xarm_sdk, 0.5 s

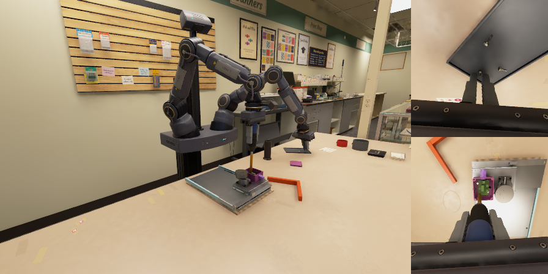R 522 -99 964, -1 -1 -100, 10 -99 1, 32. L 463 525 781, 6 34 -94, -98 19 1, 8. Base. Camera 997 -693 1163, -78 58 -24, 60 80 -4
right.set_servo_cartesian([522.0, -98.7, 964.0, 179.7, 0.7, 5.7])
right.set_gripper_position(247)
left.set_servo_cartesian([463.3, 525.5, 780.9, 179.6, 20.1, -101.4])
left.set_gripper_position(62)
base.move(0.0, 0.0, 0.0)

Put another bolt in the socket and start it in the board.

right.set_servo_cartesian([522.0, -96.9, 962.5, 179.6, 0.6, 5.7])
right.set_gripper_position(170)
left.set_gripper_position(70)
base.move(-0.1, 0.1, 0.0)
